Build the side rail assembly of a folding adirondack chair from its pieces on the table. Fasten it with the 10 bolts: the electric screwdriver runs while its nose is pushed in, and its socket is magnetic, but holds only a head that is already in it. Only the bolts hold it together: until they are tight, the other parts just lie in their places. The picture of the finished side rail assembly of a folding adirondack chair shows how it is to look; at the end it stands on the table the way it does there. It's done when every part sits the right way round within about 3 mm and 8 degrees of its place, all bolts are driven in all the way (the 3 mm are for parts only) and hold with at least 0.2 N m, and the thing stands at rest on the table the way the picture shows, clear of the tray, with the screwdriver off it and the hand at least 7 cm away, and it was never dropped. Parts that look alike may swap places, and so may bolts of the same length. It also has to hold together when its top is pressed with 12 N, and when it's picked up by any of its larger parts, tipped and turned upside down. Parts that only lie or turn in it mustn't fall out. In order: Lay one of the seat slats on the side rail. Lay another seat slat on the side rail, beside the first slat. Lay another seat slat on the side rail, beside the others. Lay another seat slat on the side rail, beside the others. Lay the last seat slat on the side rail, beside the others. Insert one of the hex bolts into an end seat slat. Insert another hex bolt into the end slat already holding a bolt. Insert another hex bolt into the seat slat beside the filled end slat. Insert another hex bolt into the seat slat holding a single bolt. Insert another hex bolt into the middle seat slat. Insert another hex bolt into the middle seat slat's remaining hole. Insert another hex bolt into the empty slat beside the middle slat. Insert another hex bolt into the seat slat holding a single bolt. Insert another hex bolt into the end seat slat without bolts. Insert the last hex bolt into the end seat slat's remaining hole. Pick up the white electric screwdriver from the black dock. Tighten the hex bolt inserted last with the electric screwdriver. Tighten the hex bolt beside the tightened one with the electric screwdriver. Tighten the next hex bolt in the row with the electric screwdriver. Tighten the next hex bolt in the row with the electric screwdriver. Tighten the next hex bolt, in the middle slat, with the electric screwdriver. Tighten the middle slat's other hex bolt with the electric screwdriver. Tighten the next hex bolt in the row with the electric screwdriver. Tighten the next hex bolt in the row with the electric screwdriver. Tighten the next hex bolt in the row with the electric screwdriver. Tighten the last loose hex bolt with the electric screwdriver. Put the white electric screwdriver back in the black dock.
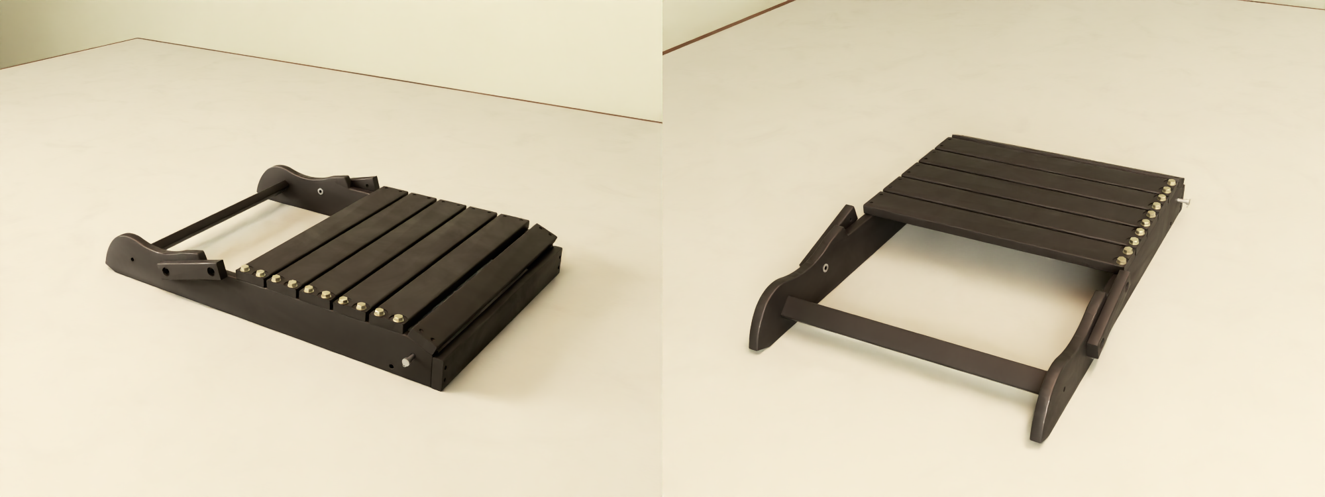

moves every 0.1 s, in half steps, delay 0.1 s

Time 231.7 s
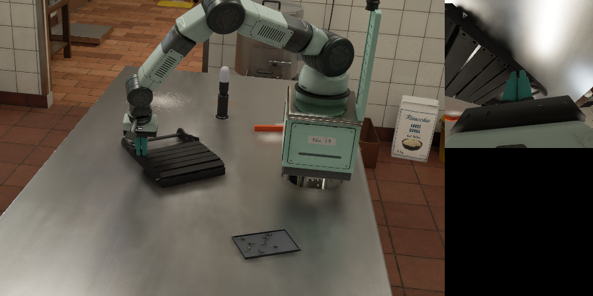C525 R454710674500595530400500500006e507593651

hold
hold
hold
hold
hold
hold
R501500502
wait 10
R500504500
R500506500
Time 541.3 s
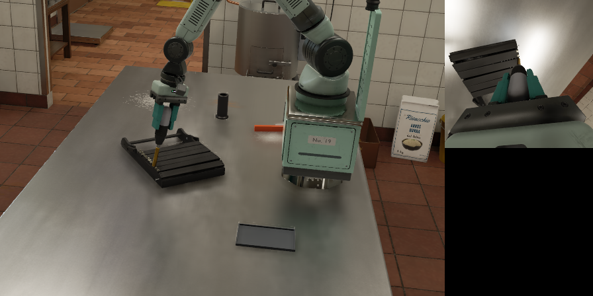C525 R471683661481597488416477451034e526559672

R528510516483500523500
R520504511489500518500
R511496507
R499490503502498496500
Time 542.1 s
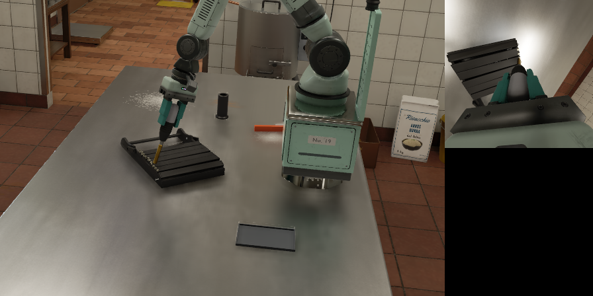C525 R472682664476596484417471452034e528556685

R469490494518500471500
R473496497517500474500
R478496498514500480500
R486496499510500485500
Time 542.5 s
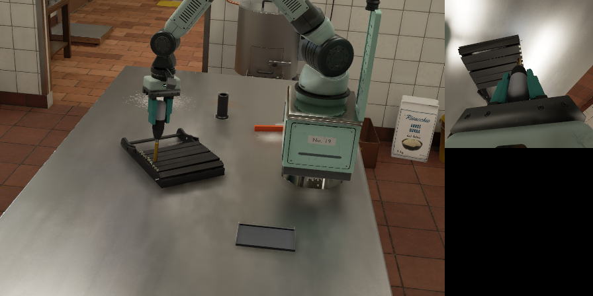C525 R467680663496600496414495450034e525561666

hold
hold
R500498500
hold
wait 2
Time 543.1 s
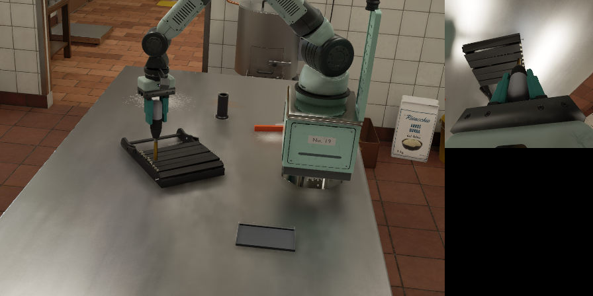C525 R465680663501600499414500450034e523564663

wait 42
R496498498
R492498493
R487498489
R484500488
R489502493
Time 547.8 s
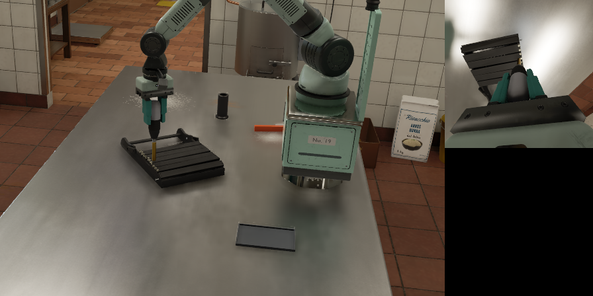C525 R464680662501600499414500450034e522565662

R496504498
R500504500
R500504500
R500502500
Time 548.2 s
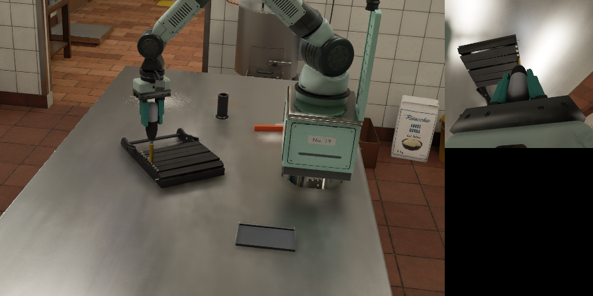C525 R462681661501600499414500450034e521566662

R502500499
hold
hold
hold
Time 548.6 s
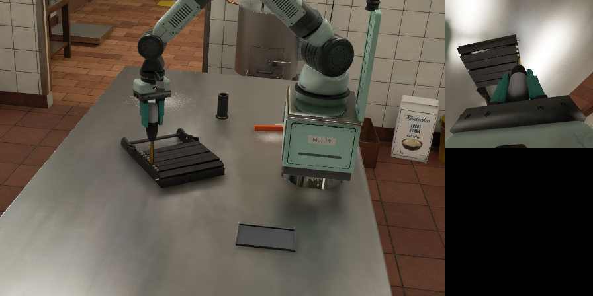C525 R463681661501600499414500450034e521566661

hold
hold
hold
hold
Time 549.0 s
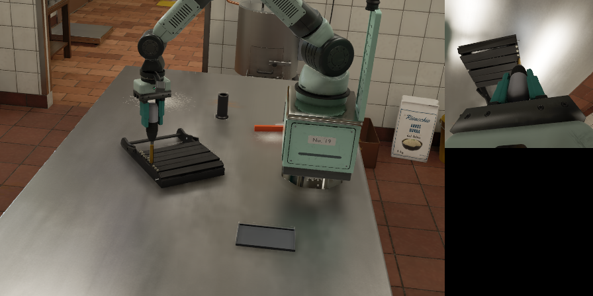C525 R463681661501600499414500450034e521566661

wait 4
R500500500
R500504500
R502508499
R502510499
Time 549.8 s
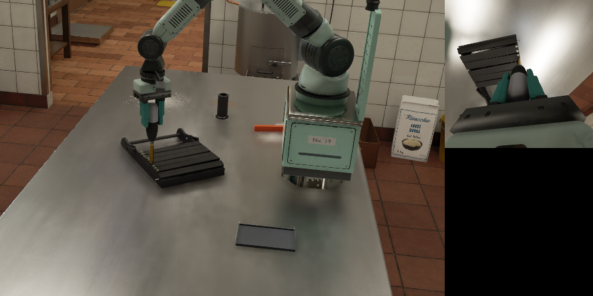C525 R462681661501600499414500450034e521566661

hold
hold
R503506501
hold
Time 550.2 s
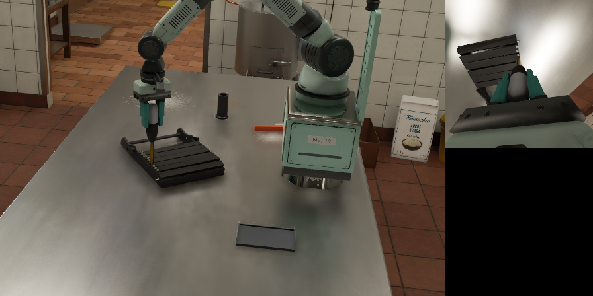C525 R463682661501600499414500450034e521567661

R503508501
R502508499
hold
hold
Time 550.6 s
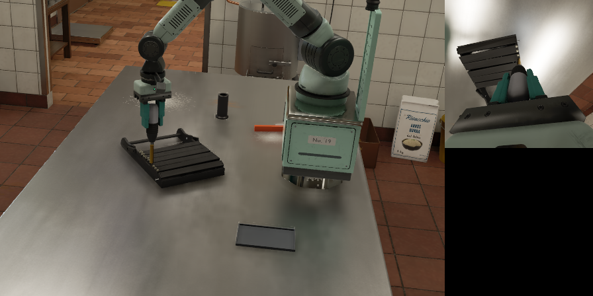C525 R463682661500600499414500450034e521567661

R503508501
hold
R502508499
R502508499
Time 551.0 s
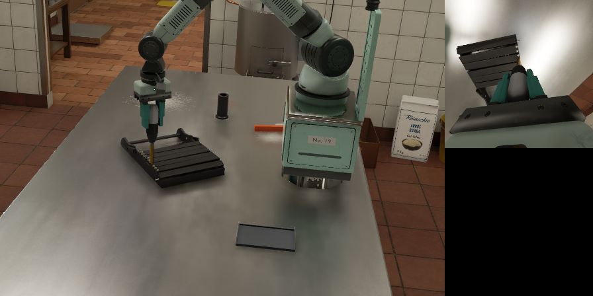C525 R463682661500600499414500450034e521567661

hold
hold
hold
hold
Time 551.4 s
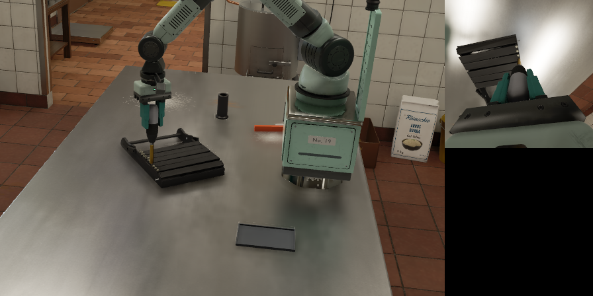C525 R463682661500600499414500450034e521567661

R503508501
hold
R502508499
R502508499
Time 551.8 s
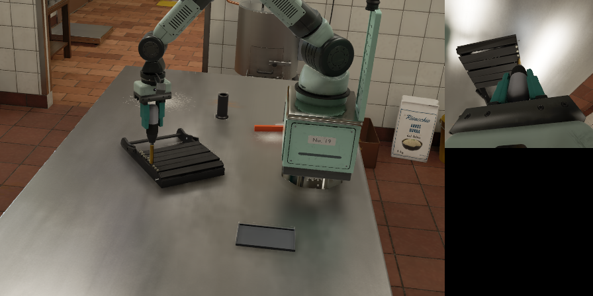C525 R463682661500600499414500450034e521567661

hold
hold
hold
R503508501
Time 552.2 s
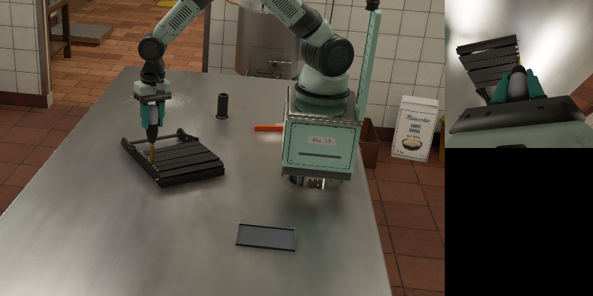C525 R463682661500600499414500450034e521567661

hold
hold
R502508499
hold
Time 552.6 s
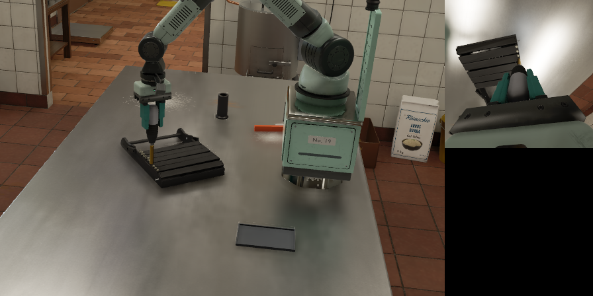C525 R463683661500600499414500450034e521567661

hold
hold
hold
hold
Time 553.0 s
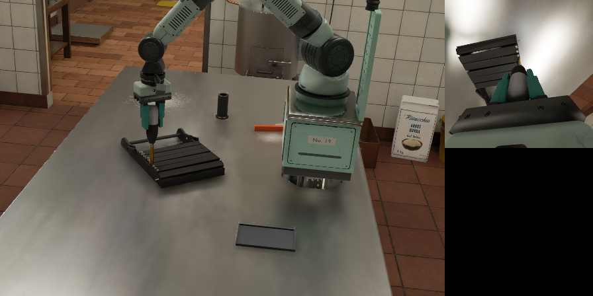C525 R463683661500600499414500450034e521567661

R503508501
hold
hold
hold
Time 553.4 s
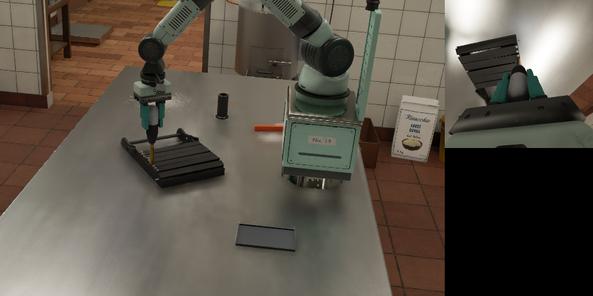C525 R463683661500600499414500450034e521567661

R502508499
hold
hold
hold
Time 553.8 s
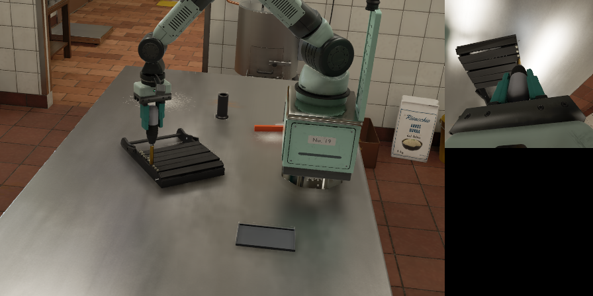C525 R463683661500600499414500450034e521567661

hold
R503508501
hold
hold
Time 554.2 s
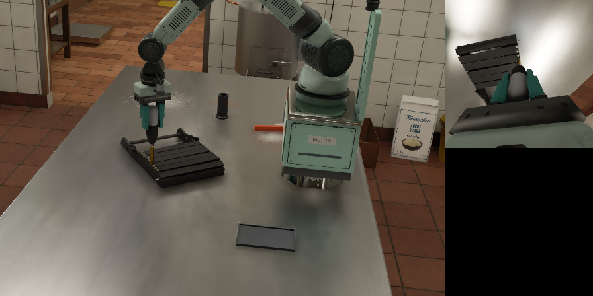C525 R463683661500600499414500450034e520567661

hold
R502508499
hold
hold
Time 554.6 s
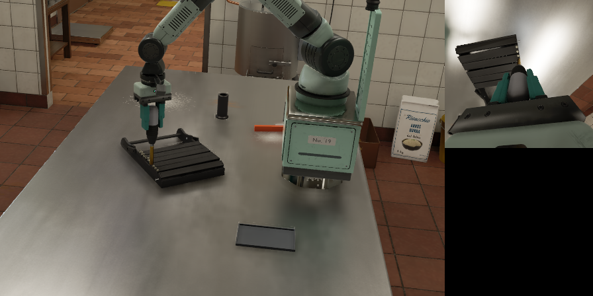C525 R463683661500600499414500449034e520567661

hold
hold
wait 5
Re494502513
hold
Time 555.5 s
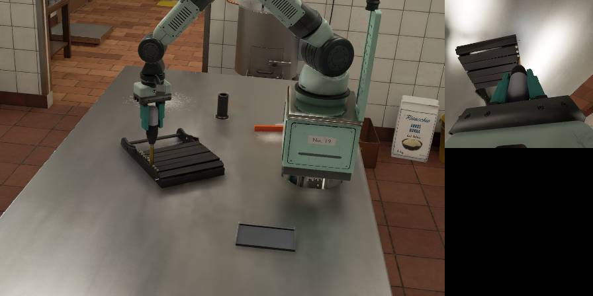C525 R463683661500600499414500450034e520567661

R503506501
R503502501
R508500502496500505500
R516502507493500511500
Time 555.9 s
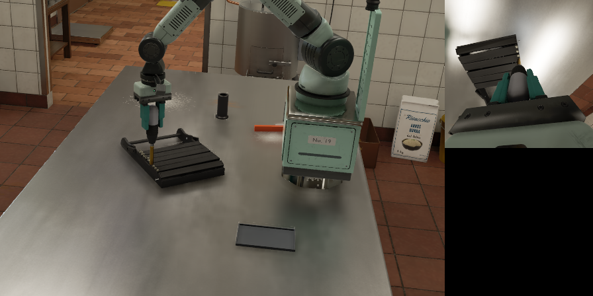C525 R463683661500600499414500450034e520567663

R523504512486500520500
R530504517482500524500
R535506517481500527500
R535508517482500529500
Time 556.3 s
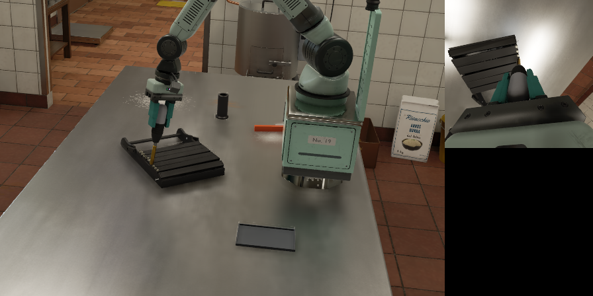C525 R468683664484598489415480451034e524560671

R531510519484500525500
R527508519485500518500
R517502513490500510500
R506494506
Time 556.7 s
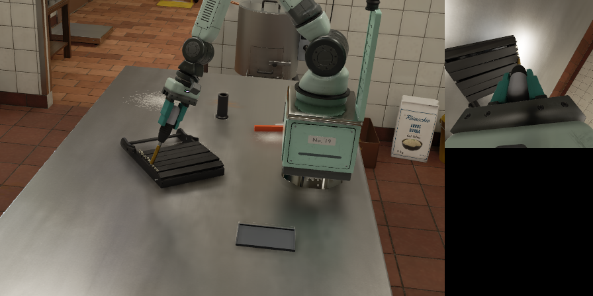C525 R474684667465591478421459455034e526558698

R494486501507498492500
R482480501511498482500
R471478498514500476500
R468482495517500474500
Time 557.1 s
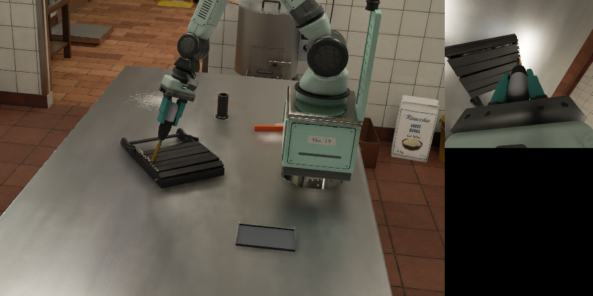C525 R471681668476596483417471452034e527556684

R467486494519500473500
R468492495520500470500
R473494497516500475500
R479496496512500481500
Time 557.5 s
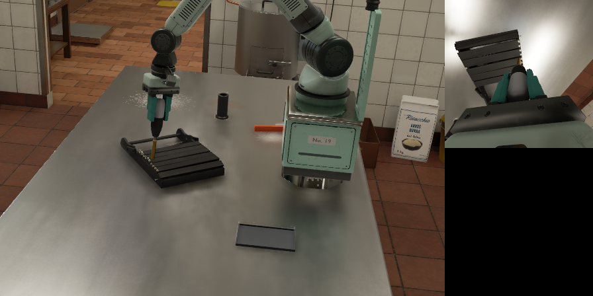C525 R465680667494600495414492449034e525560669

R487496498508500491500
hold
hold
hold
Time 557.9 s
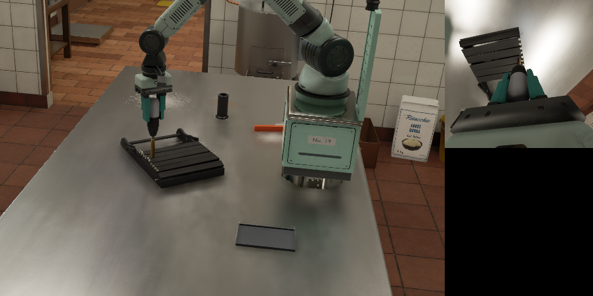C525 R463679666500600499414500449034e522565664

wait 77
R498498497
R493498492
R490500487
R490502487
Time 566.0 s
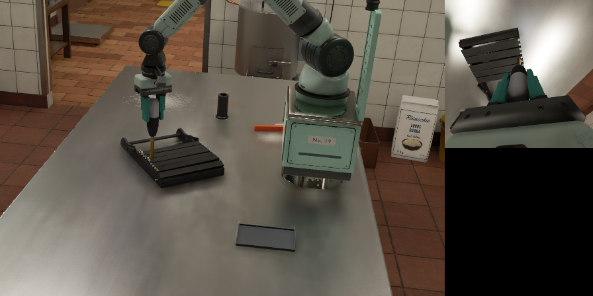C525 R462679666500600499414500449034e522565664

R492504491
R497504495
R499504498
R500504500
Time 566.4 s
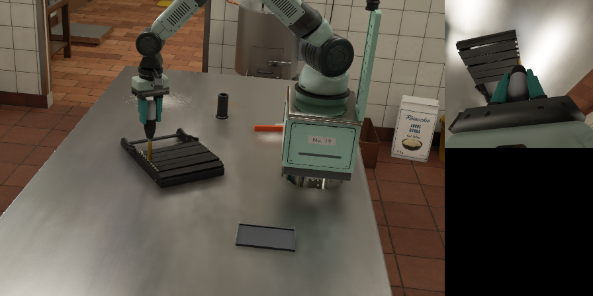C525 R461680664500600499414500449034e521566663

hold
R500500500
R500500500
hold
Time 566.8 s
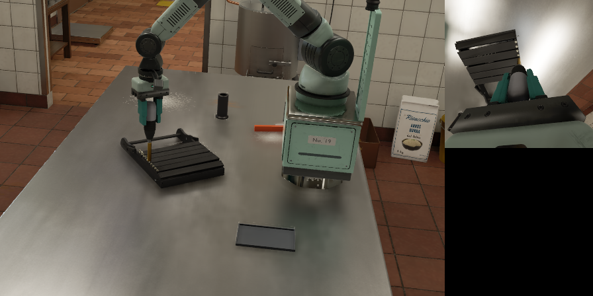C525 R461681664500600499414500449034e520567663

hold
hold
hold
hold
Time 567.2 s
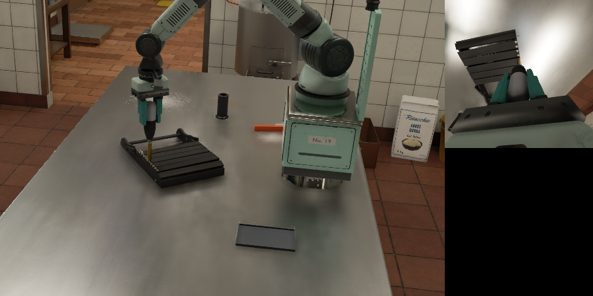C525 R461681664500600499414500449034e520567663

hold
hold
hold
hold
